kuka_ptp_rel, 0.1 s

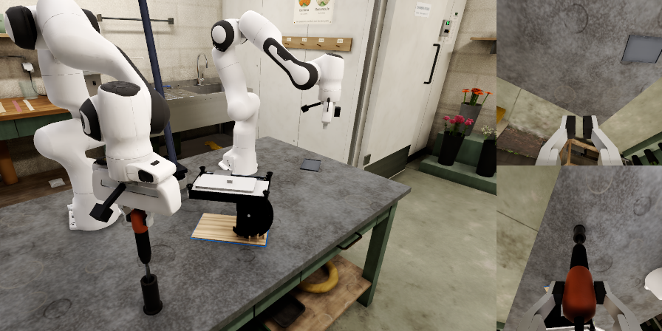R joints 18 -4 -18 132 -3 51 -118, 566 -371 276, 1 -2 -100, -87 -50 0, 34. L joints -31 -25 10 149 5 56 10, 429 500 300, 0 0 -100, -57 82 0, 8. Camera 1132 -550 649, -69 60 -41, 65 76 2

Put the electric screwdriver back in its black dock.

R: PTP_REL {A1 -0.06, A2 1.34, A3 0.03, A4 0.93, A5 0.49, A6 -2.21, A7 -0.31}
R: GRIP(0.1)
L: GRIP(9.2)
